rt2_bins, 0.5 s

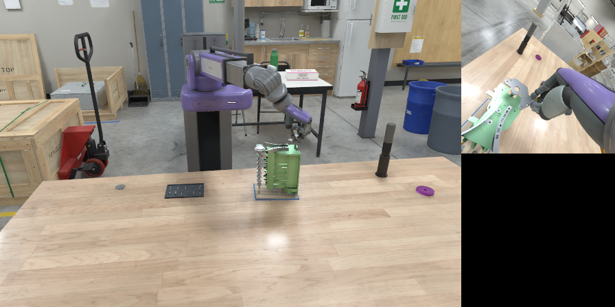R 628 292 242, -3 0 -100, 8 100 -1, 2, tips 15 39 122, 24 57 122, 6 54 123, -8 29 69, -17 31 61. Base. Camera 1633 -29 659, -91 8 -42, 9 100 -1

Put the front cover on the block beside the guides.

0 128 129 126 128 128 128 255 128 128 128 128 128 128 128 128 128 128 128 128 128 128 128 128 128 128
